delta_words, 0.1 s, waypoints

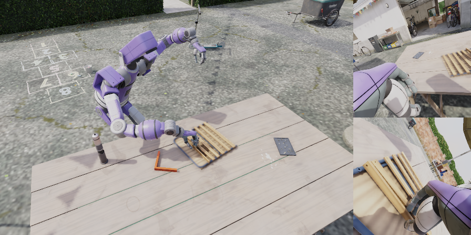R 90 1018 939, 32 91 -27, 78 -9 62, 18, tips 15 31 125, 24 63 125, 6 64 125, -10 41 66. L 158 751 1538, -6 97 -24, -82 9 57, 24, tips 15 -27 124, 24 -66 125, 7 -67 125, -10 -40 66. Base. Camera 1063, -1 64 76, 100 1 0

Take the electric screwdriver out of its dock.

R left 4 near 3 ccw 1 close 1t500500500i500500500m500500500r500500500 L right 0 ccw 1 close 1t500500500r500500499 B500500500
